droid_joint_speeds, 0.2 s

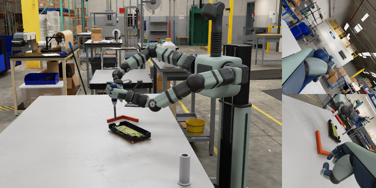R joints 127 59 22 81 9 -53 -111, 507 -350 78, 6 17 -98, 32 93 18, 4, tips 14 28 90, 15 51 92, 5 37 62, -8 34 56. L joints 91 11 50 61 -46 31 26, 715 -29 267, 36 -85 39, -92 -39 1, 0, tips 31 -53 86, 17 -29 65, 5 -27 63, -7 -23 59. Torso joints 632. Base. Camera 1300 1561 589, -43 -88 -22, -90 44 -1

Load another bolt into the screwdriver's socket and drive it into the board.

[0.27, 0.07, -0.62, -0.21, 0.02, -0.53, -0.59, 0.95, 0.000, 0.000, 0.000, 0.000, 0.000, 0.000, 0.000, 0.000, 0.000, 0.000, 0.000, 0.000, 0.17, -0.05, -0.09, 0.15, 0.05, 0.08, -0.24, 1.00, 0.000, 0.000, 0.000, 0.000, 0.000, 0.000, 0.000, 0.000, 0.000, 0.000, 0.000, 0.000, 0.000, 0.000, 0.000, 0.00]
